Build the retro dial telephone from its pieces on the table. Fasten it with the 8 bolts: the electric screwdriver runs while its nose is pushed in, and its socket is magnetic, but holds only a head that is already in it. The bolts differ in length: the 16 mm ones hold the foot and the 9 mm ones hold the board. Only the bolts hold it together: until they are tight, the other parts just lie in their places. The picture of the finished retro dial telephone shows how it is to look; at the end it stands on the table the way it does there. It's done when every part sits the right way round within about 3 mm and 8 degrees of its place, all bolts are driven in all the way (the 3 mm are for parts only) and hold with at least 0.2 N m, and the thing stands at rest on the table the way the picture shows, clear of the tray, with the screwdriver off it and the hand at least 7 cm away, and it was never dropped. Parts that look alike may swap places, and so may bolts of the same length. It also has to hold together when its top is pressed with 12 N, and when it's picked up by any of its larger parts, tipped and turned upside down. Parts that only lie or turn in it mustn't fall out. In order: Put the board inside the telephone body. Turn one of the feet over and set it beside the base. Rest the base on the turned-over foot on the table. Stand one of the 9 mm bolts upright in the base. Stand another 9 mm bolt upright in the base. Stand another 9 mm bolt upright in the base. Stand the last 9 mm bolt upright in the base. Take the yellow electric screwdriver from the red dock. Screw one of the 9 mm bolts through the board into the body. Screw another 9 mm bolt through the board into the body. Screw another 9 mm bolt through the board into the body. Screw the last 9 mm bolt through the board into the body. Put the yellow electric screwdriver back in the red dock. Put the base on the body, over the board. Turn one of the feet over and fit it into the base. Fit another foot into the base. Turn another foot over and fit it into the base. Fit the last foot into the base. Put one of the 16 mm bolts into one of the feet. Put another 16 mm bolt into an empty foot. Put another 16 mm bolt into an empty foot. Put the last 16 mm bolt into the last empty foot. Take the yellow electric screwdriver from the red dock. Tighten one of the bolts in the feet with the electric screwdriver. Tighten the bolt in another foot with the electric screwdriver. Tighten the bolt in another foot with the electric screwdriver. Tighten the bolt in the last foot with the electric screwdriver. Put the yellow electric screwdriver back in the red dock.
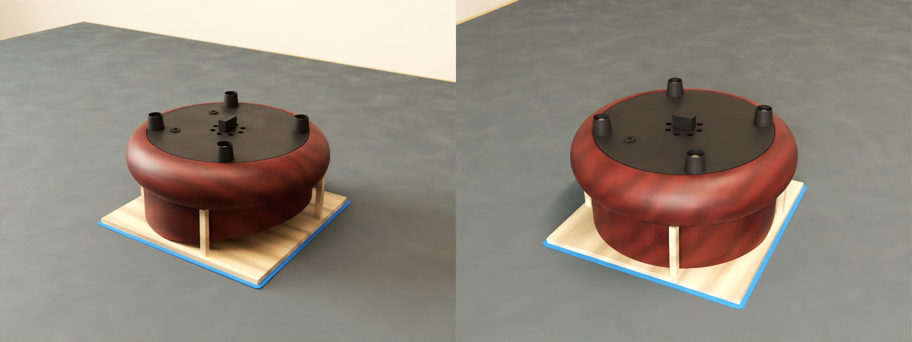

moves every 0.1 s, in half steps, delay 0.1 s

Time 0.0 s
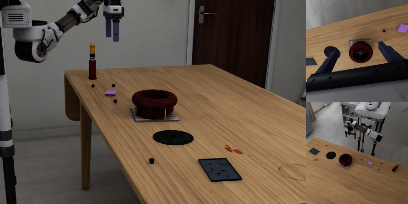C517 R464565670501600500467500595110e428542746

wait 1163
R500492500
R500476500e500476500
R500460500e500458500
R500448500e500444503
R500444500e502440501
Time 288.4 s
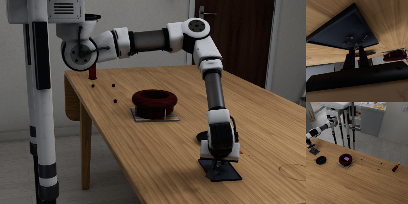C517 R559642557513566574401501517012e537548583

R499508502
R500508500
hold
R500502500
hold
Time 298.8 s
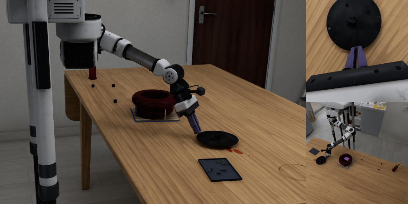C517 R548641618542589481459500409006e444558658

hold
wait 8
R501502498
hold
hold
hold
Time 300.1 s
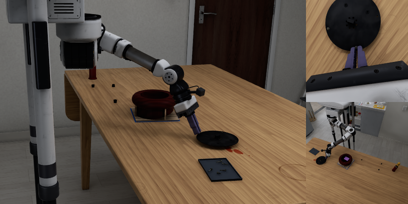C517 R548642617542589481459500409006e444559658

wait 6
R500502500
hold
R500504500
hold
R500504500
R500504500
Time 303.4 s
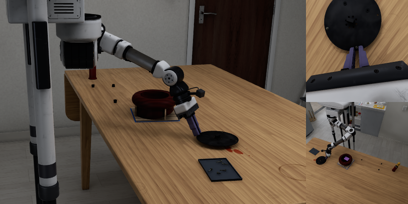C517 R548643618542589481459500409011e444559658

hold
hold
hold
hold
hold
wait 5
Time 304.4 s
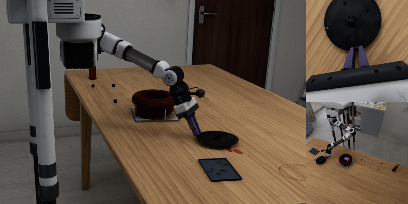C517 R548643618542589481459500409011e444559658

hold
hold
hold
hold
hold
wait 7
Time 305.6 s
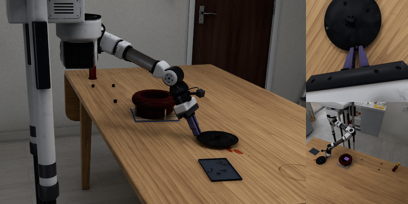C517 R548643618542589481459500409011e444559658

hold
hold
hold
hold
hold
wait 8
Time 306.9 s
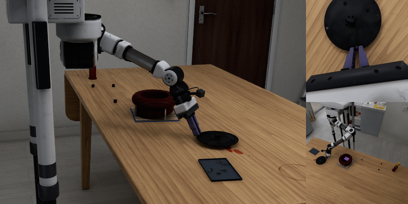C517 R548643618542589481459500409011e444559658

hold
hold
hold
hold
hold
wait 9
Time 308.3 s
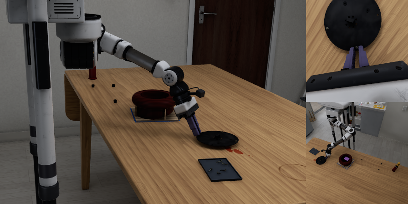C517 R548643618542589481459500409011e444559658

hold
hold
hold
hold
hold
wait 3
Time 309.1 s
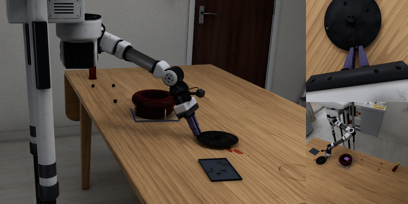C517 R548643618542589481459500409011e444559658

hold
hold
hold
hold
hold
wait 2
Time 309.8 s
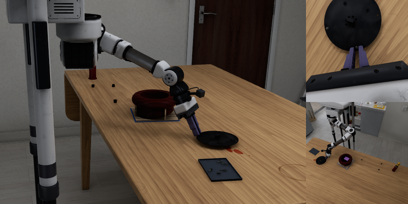C517 R548643618542589481459500409011e444559658

hold
hold
hold
hold
hold
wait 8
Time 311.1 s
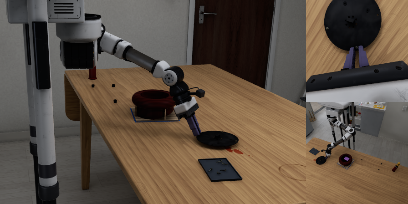C517 R548643618542589481459500409011e444559658

hold
hold
hold
hold
hold
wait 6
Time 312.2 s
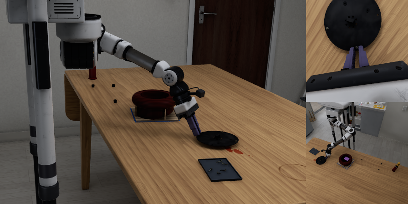C517 R548643618542589481459500409011e444559658

hold
hold
hold
hold
hold
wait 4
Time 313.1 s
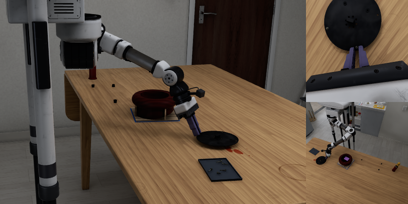C517 R548643618542589481459500409011e444559658

hold
hold
hold
hold
hold
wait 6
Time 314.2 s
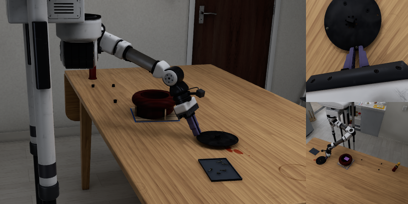C517 R548643618542589481459500409011e444559658

hold
hold
hold
hold
hold
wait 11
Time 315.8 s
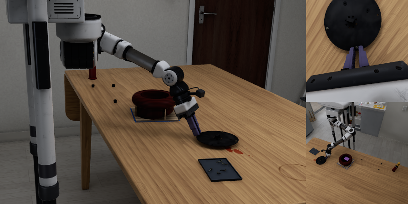C517 R548643618542589481459500409011e444559658

hold
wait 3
R500498500
R500490500
R500480500
R500464500
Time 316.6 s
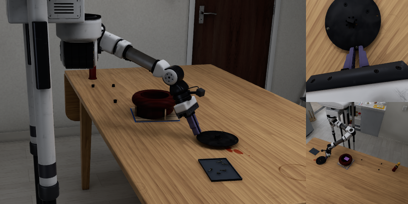C517 R548641617542589481459500409011e444558658

R500454500
R499460502
R500472500
R500486500
hold
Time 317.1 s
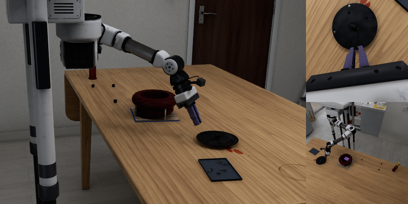C517 R548632618542589482459501409011e442553658

hold
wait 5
B499497500
B496491500
B494484500
B491478500
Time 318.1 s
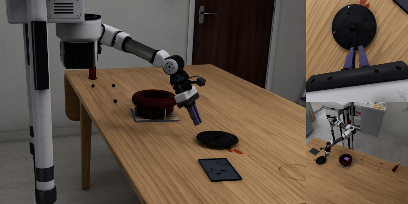C517 R548632615542589481459500409011e442553654

B489473500
B487469500
B486465500
B485461500
B484459500
